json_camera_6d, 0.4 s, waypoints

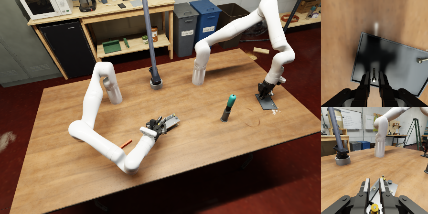R 5 79 978, 44 -60 66, 90 29 -33, 17. L 718 -78 1193, 5 65 76, 30 71 -63, 15. Camera 923, -5 -65 -76
{"right": {"position": [0.005, 0.079, 0.978], "rotation": [-0.008, -0.740, -0.672, 0.896, 0.294, -0.334], "gripper": 0.017}, "left": {"position": [0.718, -0.078, 1.193], "rotation": [0.952, -0.262, 0.159, 0.302, 0.714, -0.631], "gripper": 0.015}}

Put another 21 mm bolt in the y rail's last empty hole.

{"right": {"position": [0.005, 0.079, 0.978], "rotation": [-0.008, -0.740, -0.673, 0.896, 0.294, -0.334], "gripper": 0.017}, "left": {"position": [0.718, -0.078, 1.193], "rotation": [0.952, -0.262, 0.158, 0.302, 0.714, -0.632], "gripper": 0.007}}
